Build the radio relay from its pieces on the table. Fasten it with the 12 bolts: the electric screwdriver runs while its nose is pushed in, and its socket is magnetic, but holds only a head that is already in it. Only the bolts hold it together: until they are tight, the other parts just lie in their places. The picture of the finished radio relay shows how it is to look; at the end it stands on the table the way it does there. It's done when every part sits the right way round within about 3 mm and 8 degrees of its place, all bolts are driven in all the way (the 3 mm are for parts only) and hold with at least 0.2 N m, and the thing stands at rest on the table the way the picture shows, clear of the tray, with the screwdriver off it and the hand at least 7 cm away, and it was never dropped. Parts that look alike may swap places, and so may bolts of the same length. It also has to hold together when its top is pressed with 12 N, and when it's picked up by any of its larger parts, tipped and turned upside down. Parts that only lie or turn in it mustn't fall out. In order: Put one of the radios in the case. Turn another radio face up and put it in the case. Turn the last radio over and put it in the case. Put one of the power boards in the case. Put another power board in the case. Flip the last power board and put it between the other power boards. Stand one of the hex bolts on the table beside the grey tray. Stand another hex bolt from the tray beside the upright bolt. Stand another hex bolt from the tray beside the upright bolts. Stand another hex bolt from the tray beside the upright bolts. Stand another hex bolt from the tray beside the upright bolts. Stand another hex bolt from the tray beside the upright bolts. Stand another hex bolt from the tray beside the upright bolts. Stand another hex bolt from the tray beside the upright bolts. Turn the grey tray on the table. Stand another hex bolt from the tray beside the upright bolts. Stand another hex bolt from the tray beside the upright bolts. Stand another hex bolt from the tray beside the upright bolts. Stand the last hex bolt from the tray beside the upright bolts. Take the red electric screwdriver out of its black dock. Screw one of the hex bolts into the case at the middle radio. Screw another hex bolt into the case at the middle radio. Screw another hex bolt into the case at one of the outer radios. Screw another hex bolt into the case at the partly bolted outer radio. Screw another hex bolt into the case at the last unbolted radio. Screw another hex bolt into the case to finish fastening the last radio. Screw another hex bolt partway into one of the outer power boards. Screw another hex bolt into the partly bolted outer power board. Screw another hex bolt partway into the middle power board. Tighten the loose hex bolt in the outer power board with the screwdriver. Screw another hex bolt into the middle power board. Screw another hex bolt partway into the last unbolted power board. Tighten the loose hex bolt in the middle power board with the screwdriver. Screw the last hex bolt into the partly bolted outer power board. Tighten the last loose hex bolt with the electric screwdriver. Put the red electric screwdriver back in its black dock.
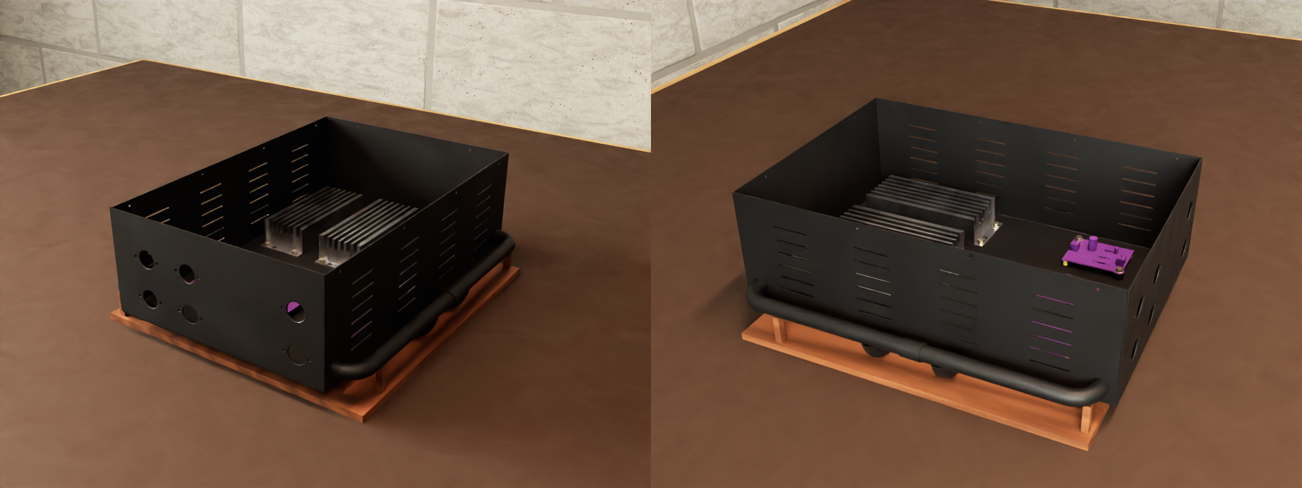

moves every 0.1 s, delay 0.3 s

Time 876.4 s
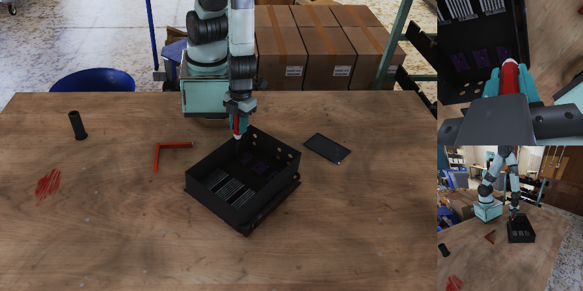C543 R519686467500600500427500568027e512553498

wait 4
R500500500
hold
hold
R500500500
hold
R500500500
R500500500
hold
R500500500
R500500500
hold
R500500500
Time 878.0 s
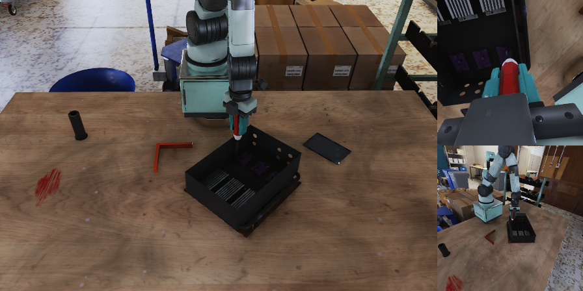C543 R519687467500600500427500568027e512553498

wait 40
R500501500
R500502500
R500504500
R500505500
hold
hold
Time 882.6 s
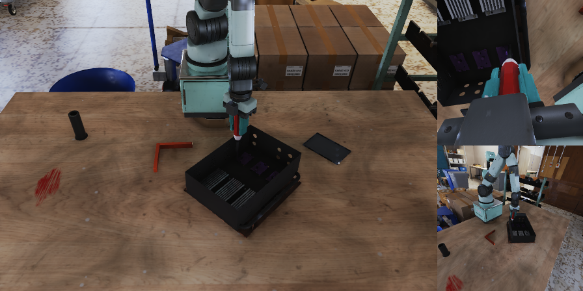C543 R519687467500600500427500568027e512553498

R500503500
hold
R500504500
hold
hold
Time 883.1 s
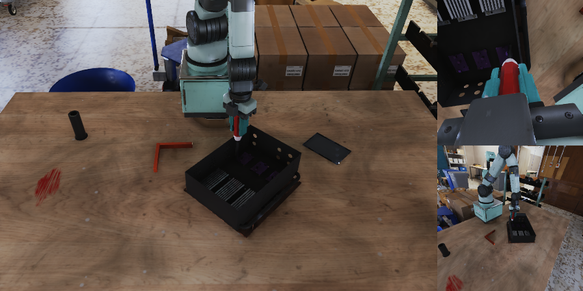C543 R519688467500600500427500568027e513553497

R500503501
hold
hold
R500501500
R500500500
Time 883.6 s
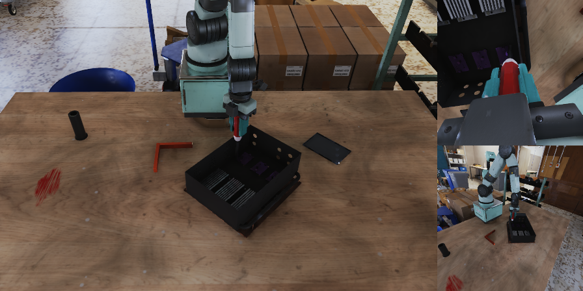C543 R519688467500600500427500568027e513554497

R500500500
hold
hold
hold
hold
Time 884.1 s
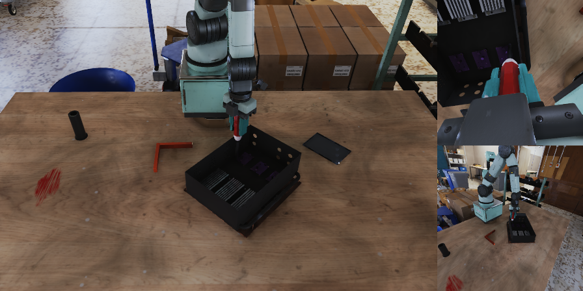C543 R519687467500600500427500568027e513553497

hold
R500501501
R500499501
R500498501
R500497500
R500496500
R500495500
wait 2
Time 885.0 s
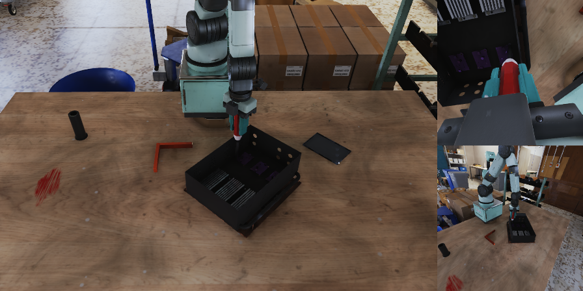C543 R519687467500600500427500568027e513553498

hold
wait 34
R500497500
R500486500
R500474500
R501464500
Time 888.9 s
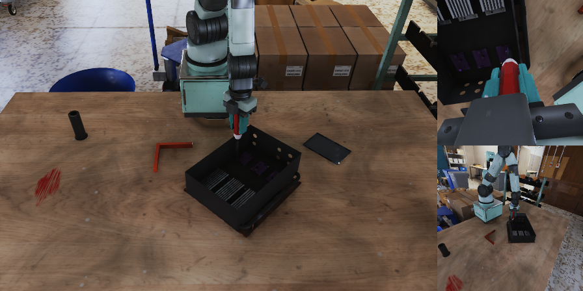C543 R519686467500600500427500568027e512552499

R501460500
R503459500500499500500
R506463501500498500500
R512469504500496500500
R517473506500494500500
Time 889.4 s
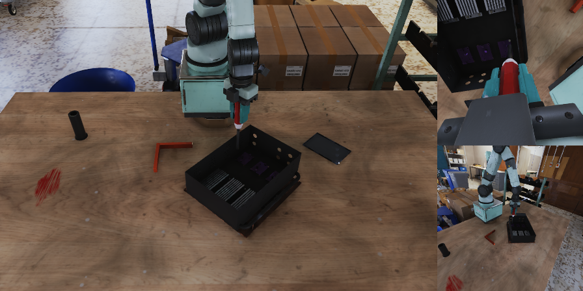C543 R519673467500600500427500568027e508546511

R523481507500492500500
R530487507500489500500
R536494509500488500500
R541497512500486500500
R547498514500484500500
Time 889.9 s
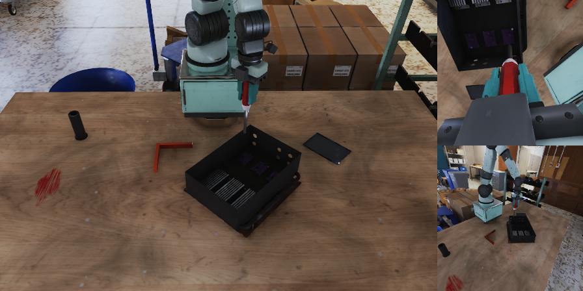C543 R526658469500600499421500562027e503542523

R552499516500482500500
R553500521500482500500
R549501525501482499500
R547501530501482499500
R543500532500483500500
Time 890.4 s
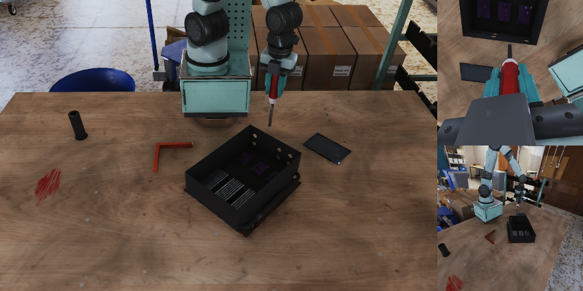C543 R548656475499600499408500539027e509543523

R542498536500483500500
R541497537500483500500e517504508
R541499540500483499500
R539502541500484499500
R536507543500484500500
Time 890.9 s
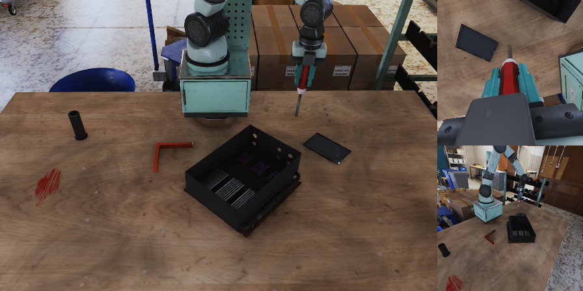C543 R572656490499600499400499509027e518545523

R531512544500484500500e522510499
R527518548501485500500
R523523549501486500500e525513496
R519525550500486500500
R516525547500487499500
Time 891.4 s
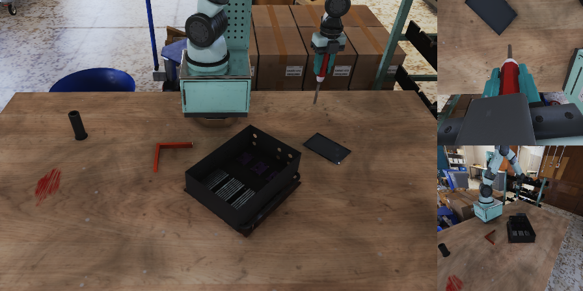C543 R591659512499600499402499479027e529549526

R515525548500487499500
R514527547500487500500
R514525544500488500500
R512524540501489500500
R510520532501491500500
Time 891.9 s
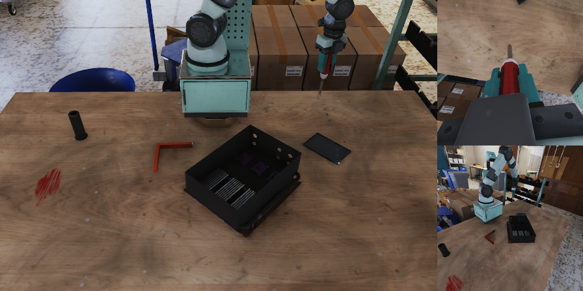C543 R601672536500600499410500457027e543556528

R507518525500493500500
R505517518500496499500
R503517512500497499500
R502516506
R501514502
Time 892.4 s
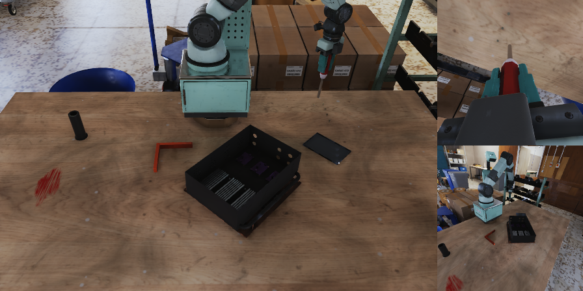C543 R606683555499600500419499441027e555564536

R500508500
hold
hold
hold
hold
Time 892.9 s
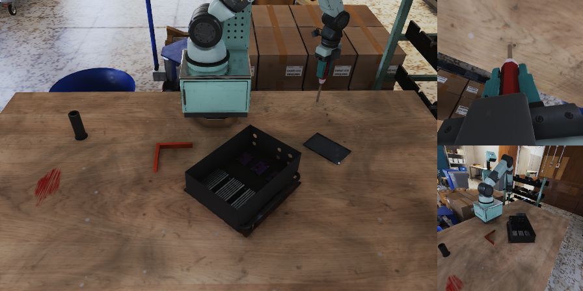C543 R607691558500600500421500439027e560569538

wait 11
R499500499
R497500498
R495500498
R495499498
R495500497
R495500497
R496500498
